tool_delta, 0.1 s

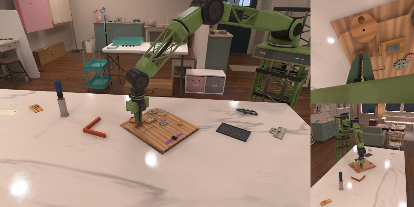R -85 563 874, 0 100 0, 72 0 70, 7. Base. Camera 593, 0 45 89, 100 0 0

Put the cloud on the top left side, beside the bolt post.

R499499501500500500493
